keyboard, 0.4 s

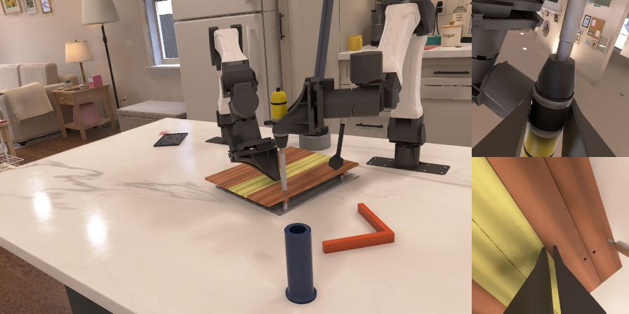R 62 357 879, 15 92 -37, 35 -40 -85, 7. L 68 218 801, -98 0 21, -21 0 -98, 32. Camera 411, -3 32 95, 100 10 0

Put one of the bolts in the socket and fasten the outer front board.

L> f6 s1 x5
